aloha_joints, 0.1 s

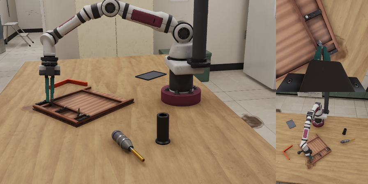R joints 8 64 57 -3 67 -136, 551 -17 796, 7 22 -97, 98 19 11, 5. Camera 360 1285 1254, -13 -94 -33, -99 14 -2
[0.132, 1.124, 0.993, -0.046, 1.174, -2.366, 0.06]

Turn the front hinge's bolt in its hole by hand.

[0.127, 1.154, 0.978, -0.046, 1.171, -2.387, 0.00]
